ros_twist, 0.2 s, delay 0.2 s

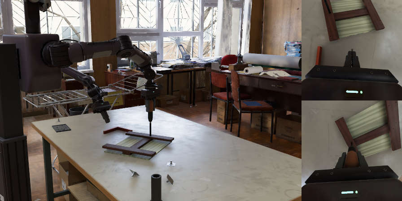R 628 -221 194, 0 0 -100, -100 0 0, 35. L 495 19 104, 0 -62 -78, -100 0 0, 2. Base. Camera -688 -1566 651, 68 70 -21, 71 -70 0

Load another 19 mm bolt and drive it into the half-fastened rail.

right_twist: {linear: {x: -0.001, y: -0.001, z: 0.015}, angular: {x: 0.01, y: 0.00, z: 0.06}}
right_gripper: {position: 0.000}
left_twist: {linear: {x: 0.000, y: 0.000, z: 0.000}, angular: {x: 0.00, y: 0.00, z: 0.00}}
left_gripper: {position: 0.000}
cmd_vel: {linear: {x: 0.000, y: 0.000}, angular: {z: 0.00}}
